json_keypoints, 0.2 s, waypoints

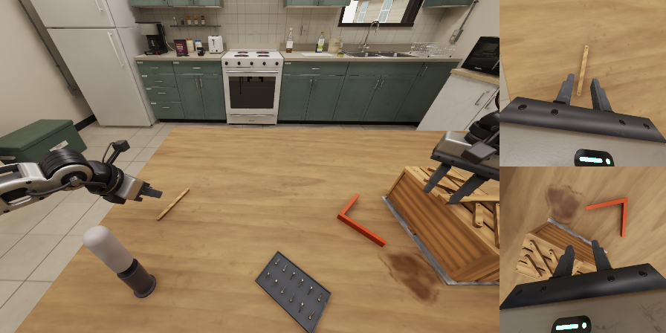R 408 -412 199, 0 0 -100, 69 72 0, 34. L 483 292 104, 52 -24 -82, -42 -91 1, 32. Base. Camera 126 2 488, 78 2 -62, 2 -100 0
{"right": {"points": [407.7, -412.6, 318.6, 389.2, -431.8, 198.6, 426.3, -392.9, 198.6]}, "left": {"points": [420.6, 321.3, 203.1, 471.8, 268.8, 104.6, 493.3, 315.8, 104.3]}, "base": [0.0, 0.0, 0.000]}

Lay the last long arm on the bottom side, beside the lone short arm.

{"right": {"points": [407.5, -412.8, 318.5, 389.0, -432.0, 198.5, 426.1, -393.1, 198.5]}, "left": {"points": [427.3, 314.4, 174.5, 480.1, 262.8, 76.4, 500.9, 310.0, 76.3]}, "base": [-0.1, 0.0, 0.000]}
